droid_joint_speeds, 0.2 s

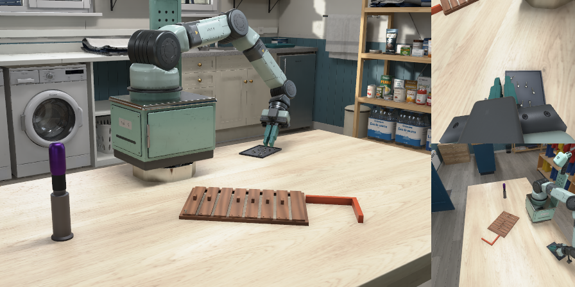R joints -106 75 -21 72 3 75 153, 33 410 810, 33 -61 -72, -88 -48 -1, 10. Camera 1345 -839 1243, -77 59 -24, 61 79 1

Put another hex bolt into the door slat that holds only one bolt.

[0.02, 0.15, 0.23, -0.30, -0.14, 0.28, 0.26, 0.89]
